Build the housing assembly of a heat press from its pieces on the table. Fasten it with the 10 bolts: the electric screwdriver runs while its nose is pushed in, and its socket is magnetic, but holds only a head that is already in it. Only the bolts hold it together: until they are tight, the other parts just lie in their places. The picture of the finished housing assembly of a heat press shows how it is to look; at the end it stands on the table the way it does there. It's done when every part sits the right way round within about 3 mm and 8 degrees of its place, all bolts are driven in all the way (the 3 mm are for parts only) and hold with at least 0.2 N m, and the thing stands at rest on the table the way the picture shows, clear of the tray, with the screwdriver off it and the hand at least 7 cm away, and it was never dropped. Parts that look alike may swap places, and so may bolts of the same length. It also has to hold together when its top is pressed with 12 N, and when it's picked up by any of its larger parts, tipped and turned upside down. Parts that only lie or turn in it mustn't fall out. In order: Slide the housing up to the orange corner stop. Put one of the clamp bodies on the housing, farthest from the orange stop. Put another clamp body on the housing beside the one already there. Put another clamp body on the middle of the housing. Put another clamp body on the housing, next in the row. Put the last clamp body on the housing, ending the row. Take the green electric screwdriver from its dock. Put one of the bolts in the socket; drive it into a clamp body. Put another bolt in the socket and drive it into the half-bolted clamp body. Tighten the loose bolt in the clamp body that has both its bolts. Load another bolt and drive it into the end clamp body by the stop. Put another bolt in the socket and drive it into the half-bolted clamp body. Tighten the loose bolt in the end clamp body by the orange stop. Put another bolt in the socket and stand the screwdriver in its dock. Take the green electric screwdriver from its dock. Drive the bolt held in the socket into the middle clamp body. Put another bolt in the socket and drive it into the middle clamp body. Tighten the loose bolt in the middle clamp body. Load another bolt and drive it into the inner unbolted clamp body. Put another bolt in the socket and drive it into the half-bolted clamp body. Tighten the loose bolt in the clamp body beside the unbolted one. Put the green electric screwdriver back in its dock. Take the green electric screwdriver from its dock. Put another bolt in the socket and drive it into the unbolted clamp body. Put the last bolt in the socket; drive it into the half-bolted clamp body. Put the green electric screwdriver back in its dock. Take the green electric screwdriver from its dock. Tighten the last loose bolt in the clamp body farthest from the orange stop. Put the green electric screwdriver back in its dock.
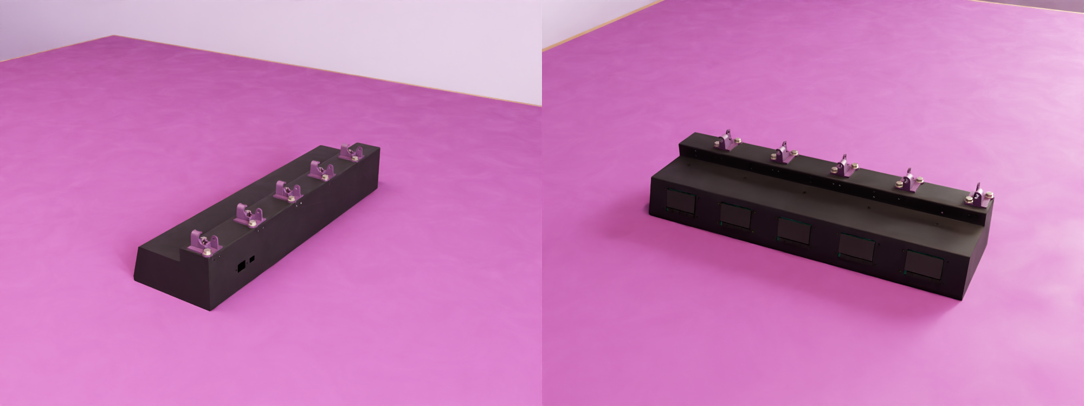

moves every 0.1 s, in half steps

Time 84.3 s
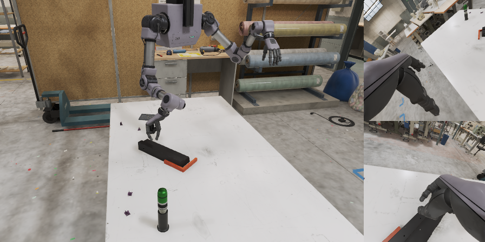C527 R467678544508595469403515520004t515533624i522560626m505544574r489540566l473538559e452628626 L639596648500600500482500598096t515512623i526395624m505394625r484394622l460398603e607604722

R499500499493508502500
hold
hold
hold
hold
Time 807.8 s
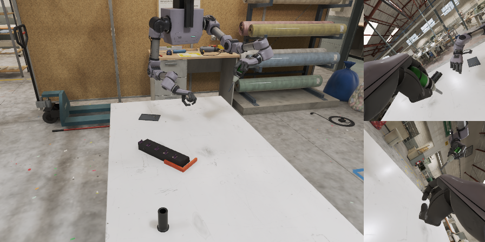C527 R520673642534582455591458493000t515536608i522557610m505543574r489540566l473537560e450641736 L591615636456588483581547535029t515476624i522432625m505432625r488457556l472460551e593586718

R454516512516532506500 Li500514496m499515494
R451514512514532505500 Li500514496m499515494
R448512513517532505500 Li500514496m499515494
R447512514517532505500 Li500514496m499515494
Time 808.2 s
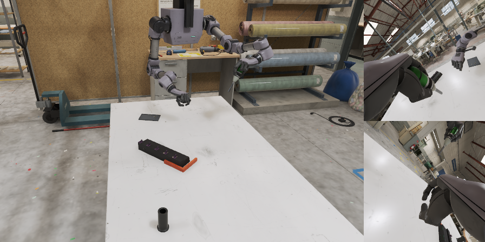C527 R508676645521589460587464467000t515536608i522557610m505543574r489540566l473537560e447640745 L591615636456588483581547535029t515476624i522432625m505432625r488457556l472460551e593586718

R450512511516532506500 Li500514496m499515494
R450516511516532506500 Li500514496m499515494
R451516510517530505500 Li500514496m499515494
R450516511517532505500 Li500514496m499515494
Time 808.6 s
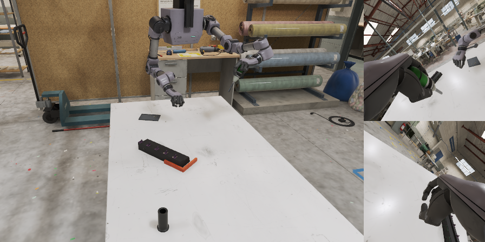C527 R497679648510594468577473443000t515536608i522557610m505543574r489540566l473537560e445639751 L591615636456588483581547535029t515476624i522432625m505432625r488457556l472460551e593586718

R451516510516532506500 Li500514496m499515494
R452516511516532506500 Li500514496m499515494
R450516511517532505500 Li500514496m499515494
R450514514517530505500 Li500514496m499515494
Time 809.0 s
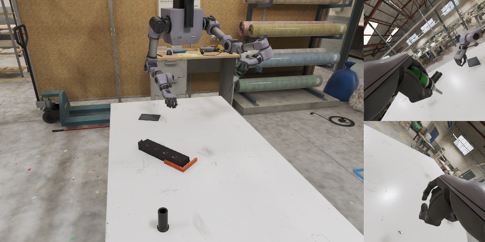C527 R485683651500598479562484423000t515536608i522557610m505543574r489540566l473537560e442638754 L591615636456588483581547535029t515476624i522432625m505432625r488457556l472460551e593586718

R451514512516530506500 Li500514496m499515494
R454512512514528505500 Li500514496m499515494
R458512511514526505500 Li500514496m499515494
R468508506510518504500 Li500514496m499515494
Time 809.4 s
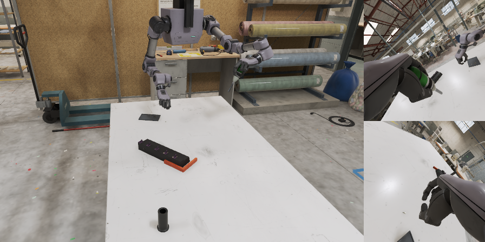C527 R475685654494599490546494411000t515536608i522557610m505543574r489540566l473537560e438637755 L591615636456588483581547535029t515476624i522432625m505432625r488457556l472460551e593586718

R479504503506512503500 Li500514496m499515494
R489502501 Li500514496m499515494
R497500500501502501500 Li500514496m499515494
Li500514496m499515494
